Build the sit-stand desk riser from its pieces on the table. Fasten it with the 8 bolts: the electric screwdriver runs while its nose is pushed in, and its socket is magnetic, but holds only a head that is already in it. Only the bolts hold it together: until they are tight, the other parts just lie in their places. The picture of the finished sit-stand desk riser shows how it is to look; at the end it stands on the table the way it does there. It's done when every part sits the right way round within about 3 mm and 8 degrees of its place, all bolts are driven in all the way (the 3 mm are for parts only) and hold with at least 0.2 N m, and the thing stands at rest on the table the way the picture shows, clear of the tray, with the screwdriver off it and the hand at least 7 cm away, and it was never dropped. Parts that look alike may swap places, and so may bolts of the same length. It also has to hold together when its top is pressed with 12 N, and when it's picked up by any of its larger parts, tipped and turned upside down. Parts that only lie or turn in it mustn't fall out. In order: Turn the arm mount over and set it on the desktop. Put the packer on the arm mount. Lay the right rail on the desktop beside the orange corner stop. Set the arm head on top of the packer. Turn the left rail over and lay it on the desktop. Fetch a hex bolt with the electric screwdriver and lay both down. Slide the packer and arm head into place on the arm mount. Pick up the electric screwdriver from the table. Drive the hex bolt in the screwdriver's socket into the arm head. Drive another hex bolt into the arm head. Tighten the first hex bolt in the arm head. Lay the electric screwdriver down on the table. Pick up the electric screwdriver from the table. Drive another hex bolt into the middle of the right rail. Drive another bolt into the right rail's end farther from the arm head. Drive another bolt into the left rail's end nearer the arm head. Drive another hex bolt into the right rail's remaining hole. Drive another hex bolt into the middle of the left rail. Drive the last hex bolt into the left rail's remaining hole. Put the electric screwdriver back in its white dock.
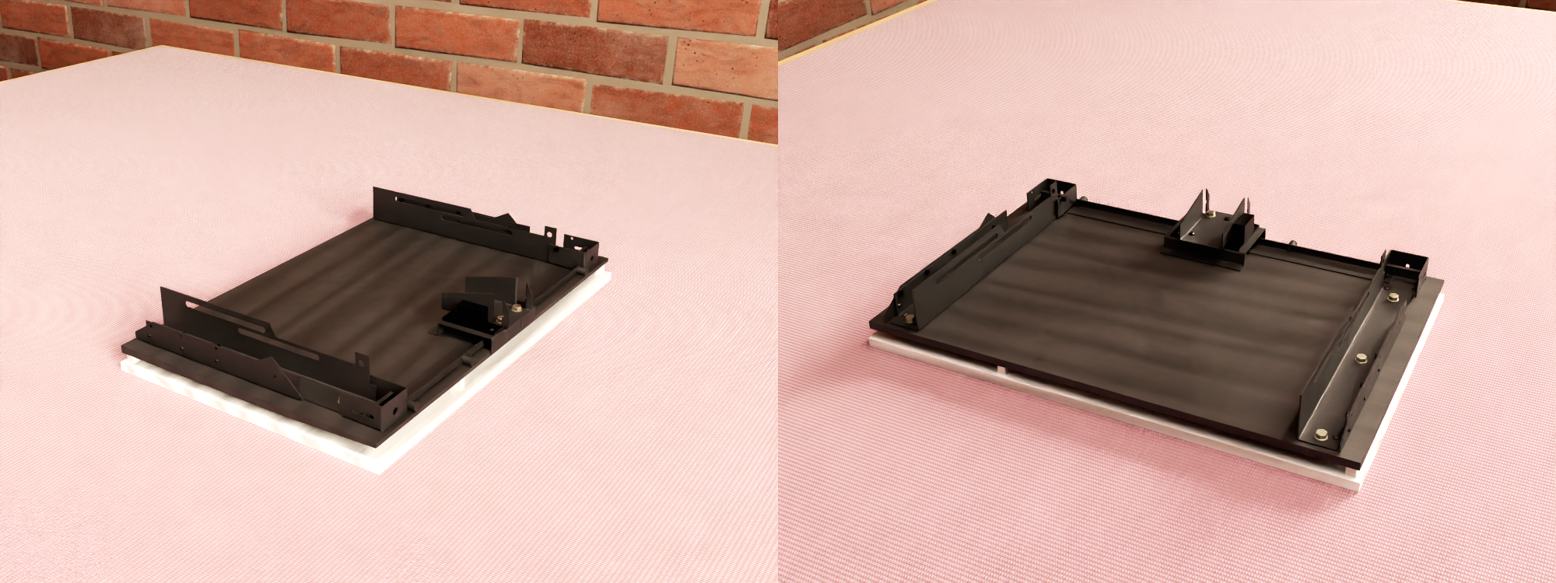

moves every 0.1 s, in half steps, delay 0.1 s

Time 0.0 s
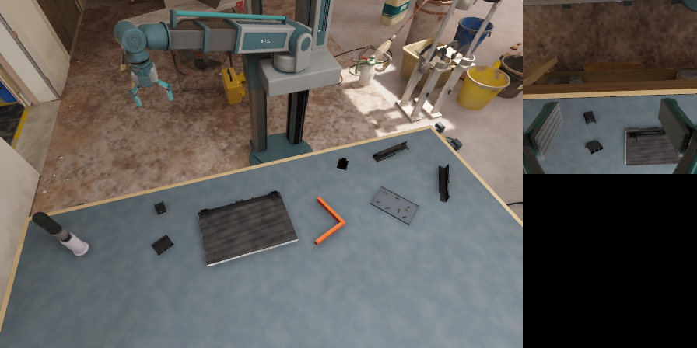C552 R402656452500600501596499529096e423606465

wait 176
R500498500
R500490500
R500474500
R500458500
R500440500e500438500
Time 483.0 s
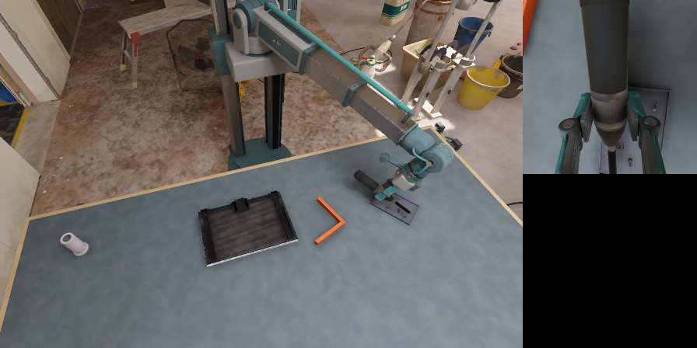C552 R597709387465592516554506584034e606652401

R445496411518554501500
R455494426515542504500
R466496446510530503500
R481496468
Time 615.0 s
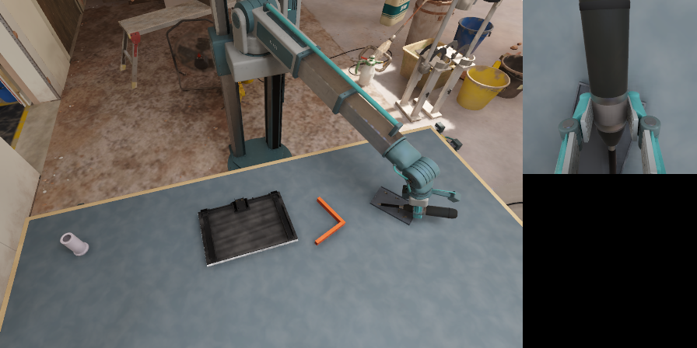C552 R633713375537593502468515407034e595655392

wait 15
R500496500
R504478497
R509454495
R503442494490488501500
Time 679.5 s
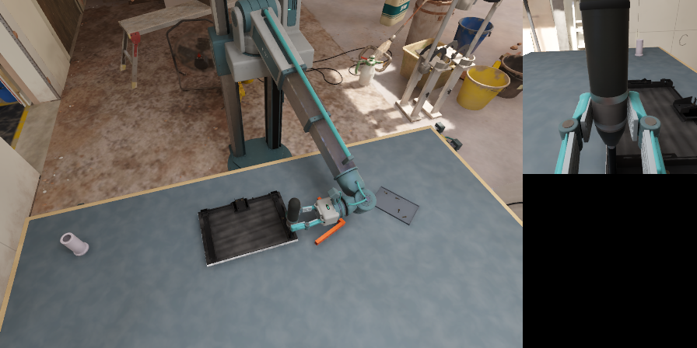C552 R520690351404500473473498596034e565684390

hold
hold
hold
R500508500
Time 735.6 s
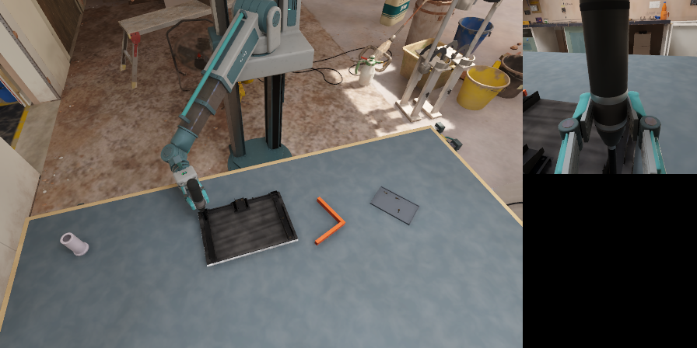C552 R449690371551499414414498449034e429681439

R502508498
hold
hold
hold
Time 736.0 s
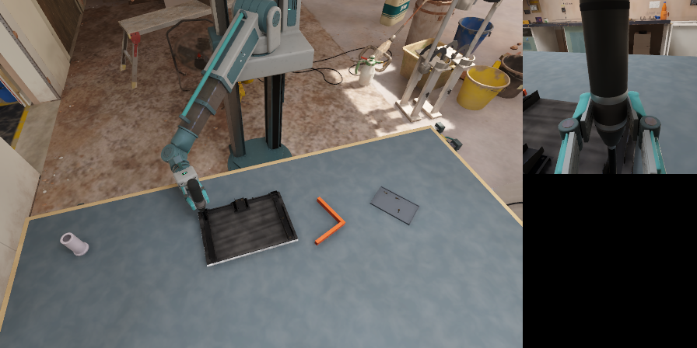C552 R449690371551500414414497449034e429681439

R500506498
hold
hold
hold
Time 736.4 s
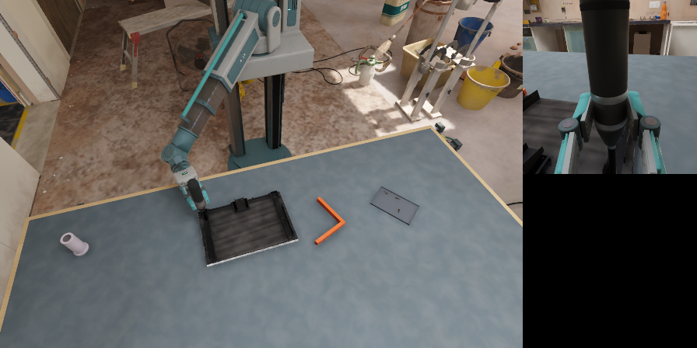C552 R449690371551499414414497449034e429681439

R500506498
hold
R500508498
hold
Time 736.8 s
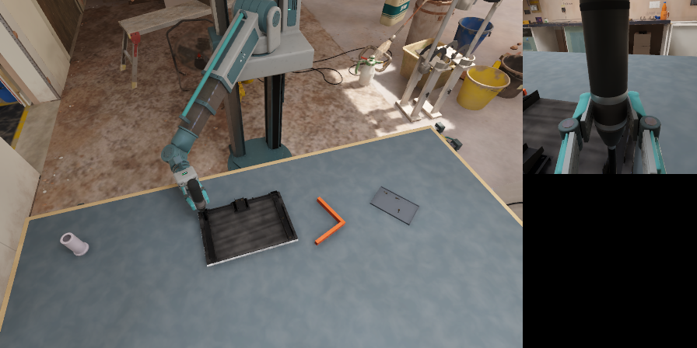C552 R449690371551499414414497449034e429682439

hold
R500508498
hold
hold
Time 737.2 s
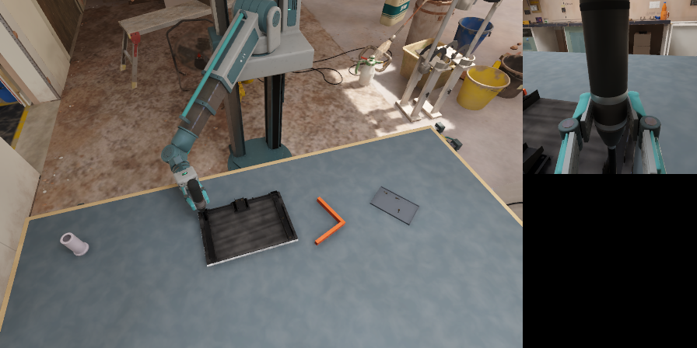C552 R449690371551499414414497449034e429682439

R499508496
hold
hold
R500508498
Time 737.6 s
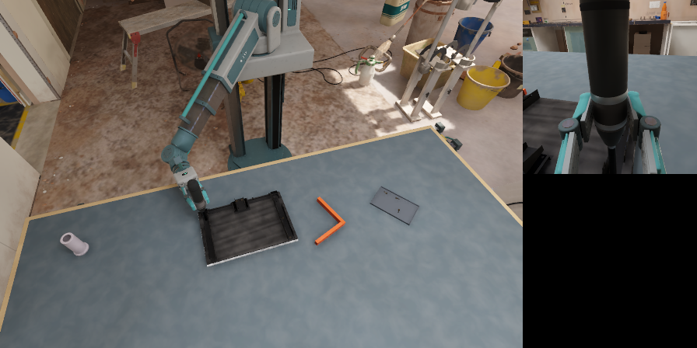C552 R449691371551499414414498449034e429682438

hold
hold
hold
hold
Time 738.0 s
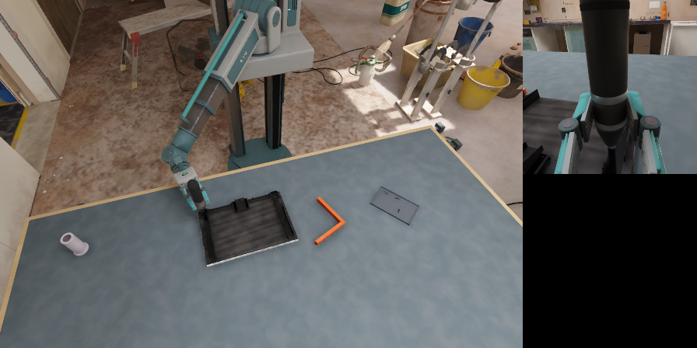C552 R449691371551499414414497449034e429682438

hold
hold
hold
hold
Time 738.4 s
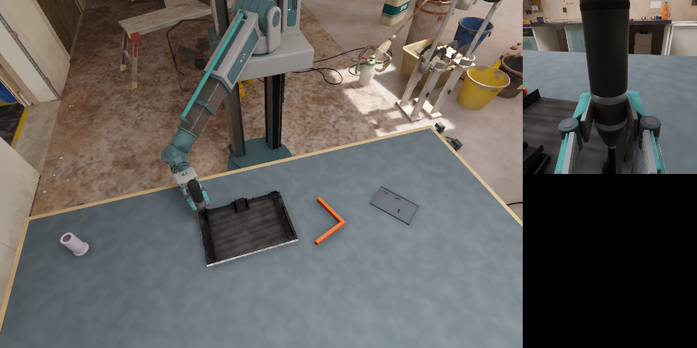C552 R449691371552499415415497448034e428682438

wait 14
R500504498
R500502498
R500498498500498500500
R500496498500496500500
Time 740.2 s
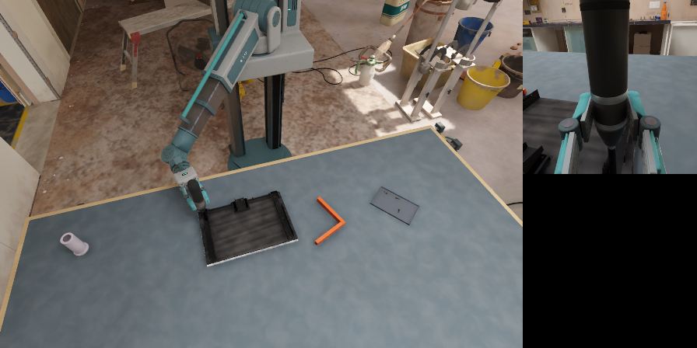C552 R449690371551499414414497449034e429682438

R500494498500494500500
R500494498500492500500
R500494498
R500492498
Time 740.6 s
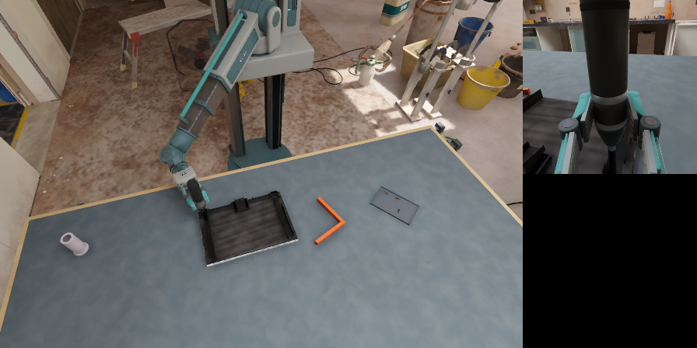C552 R449690371554500416416498446034e427681438

hold
hold
R500496500498500500500
hold
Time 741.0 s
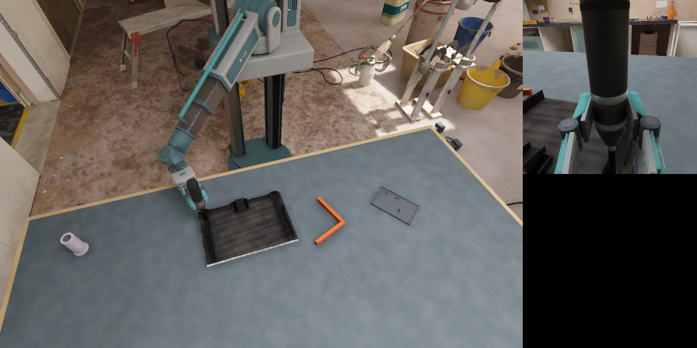C552 R449689371555500417417497445034e427681437

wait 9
R502488500
R502476502
R504450501
R508432501501500504500
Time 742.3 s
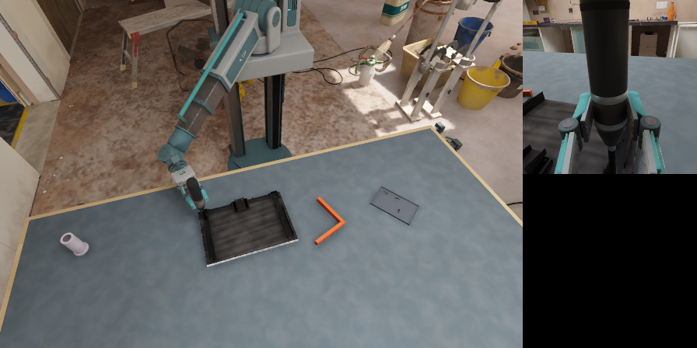C552 R449687371555499417417497445034e427679437

R535432507502496514500
R569444517504494526500
R600466522503490536500
R618484524504488544500
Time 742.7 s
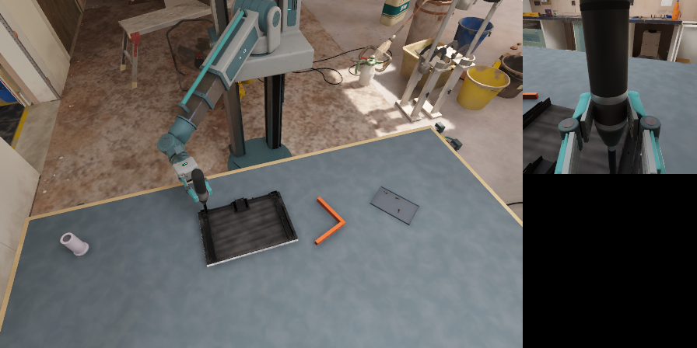C552 R455678372557506418418491443034e430669438

R629492524505484548500
R633496528505482550500
R636496531505480550500
R636498533505478548500
